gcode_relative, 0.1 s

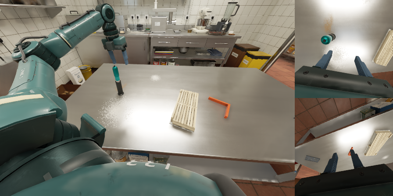R 446 -298 278, 38 17 -91, -40 92 1, 40. L 463 490 274, 11 -6 -99, 26 -96 8, 70. Base. Head 35 42. Camera 98 48 494, 61 43 -67, 57 -82 0

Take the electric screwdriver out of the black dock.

T1 G91 G1 X0.0 Y0.1 Z0.0 A-0.3 B0.0 C-0.1 S39.5
T2 G91 G1 X1.2 Y17.5 Z-0.6 A0.5 B1.6 C3.6 S70.1
